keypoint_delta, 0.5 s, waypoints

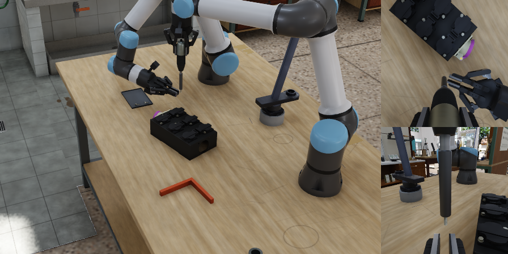R -54 1074 1878, 88 20 -43, -44 0 -90, 10. L -20 876 1860, -1 100 -2, -99 0 11, 34. Camera 1946, 1 55 83, 100 -2 0

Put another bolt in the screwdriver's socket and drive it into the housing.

R459480511489553520482580532 L486508325514500517483500484
